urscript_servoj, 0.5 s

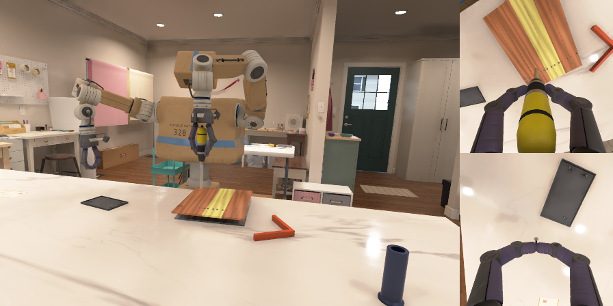R joints 123 49 -118 109 -74 20 141, 379 -327 111, -1 11 -99, 99 12 0, 0, tips 0 -7 129, 0 7 129. L joints 138 7 -124 83 -70 46 48, 433 163 231, 1 1 -100, 37 93 1, 25, tips 0 21 146, 0 -21 146. Torso joints 397. Base. Camera 1324 480 378, -96 -23 -16, -24 97 4
servoj([2.1498, 0.8637, -2.0670, 1.9005, -1.2957, 0.3526, 2.4552]) # right
rq_move(255) # right
set_thumb([0.000, -0.007, 0.129]) # right
set_index([0.000, 0.007, 0.129]) # right
servoj([2.4040, 0.1302, -2.1674, 1.4478, -1.2246, 0.8060, 0.8384]) # left
rq_move(204) # left
set_thumb([0.000, 0.021, 0.146]) # left
set_index([0.000, -0.021, 0.146]) # left
set_torso([0.397])
set_base([0.000, 0.000, 0.0000])

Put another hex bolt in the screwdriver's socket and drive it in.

servoj([2.1475, 0.8637, -2.0672, 1.8988, -1.2948, 0.3525, 2.4533]) # right
rq_move(254) # right
set_thumb([0.000, -0.005, 0.128]) # right
set_index([0.000, 0.003, 0.127]) # right
servoj([2.4412, -0.0521, -2.1074, 1.3614, -1.2035, 0.9053, 0.7193]) # left
rq_move(234) # left
set_thumb([0.000, -0.002, 0.135]) # left
set_index([0.000, 0.012, 0.130]) # left
